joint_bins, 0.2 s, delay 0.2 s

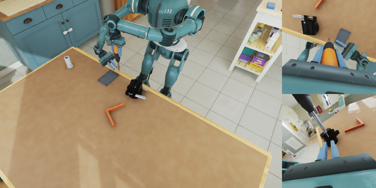R joints 28 50 -49 90 -38 48 -81, 464 -129 132, 20 97 -17, 93 -24 -28, 13. L joints 97 -1 -84 68 -85 98 78, 478 -71 294, 0 0 -100, 15 -99 0, 36. Torso joints 404. Base. Camera 1122 616 1019, -50 -39 -77, -61 79 0

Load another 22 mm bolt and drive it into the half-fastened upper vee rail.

156 137 96 139 104 116 212 30 126 148 130 153 128 129 78 60 128 128 128 128
